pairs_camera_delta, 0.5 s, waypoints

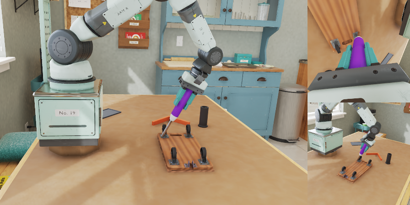R 108 6 1099, -46 84 29, -88 -41 -23, 32. Camera 453, 4 -96 -26

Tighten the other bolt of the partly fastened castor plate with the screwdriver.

position x=+2 y=-2 z=+1 rotation rx=-0.3 ry=-0.2 rz=+0.6 grip=-31
